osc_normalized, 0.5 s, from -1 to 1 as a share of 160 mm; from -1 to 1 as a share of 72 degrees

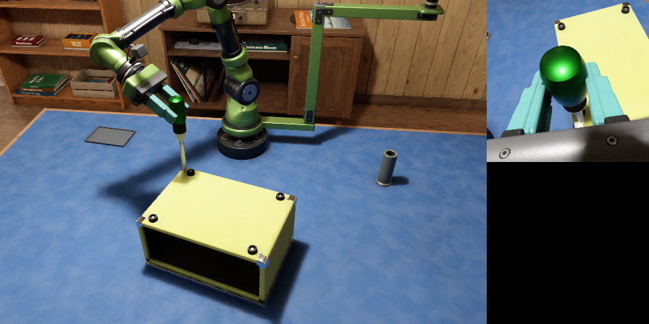R 341 -101 324, 29 79 -54, 94 -34 0, 37. Camera 1140 166 814, -78 -11 -61, -13 99 -1

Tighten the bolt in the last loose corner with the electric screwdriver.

[0.001, 0.002, -0.090, 0.000, 0.000, 0.000, 1.00]
